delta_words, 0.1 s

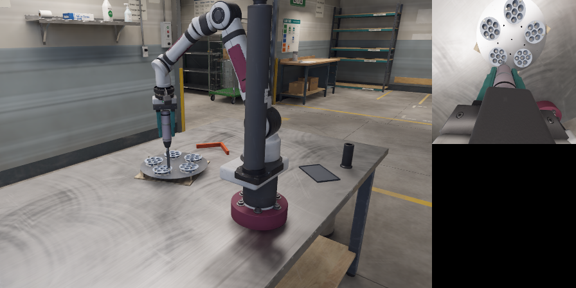R -180 325 1057, -2 99 14, 98 0 17, 33. Camera 510, 0 33 94, 100 1 0

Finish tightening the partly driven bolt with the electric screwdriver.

R down 3 near 1 tipaway 0 close 32
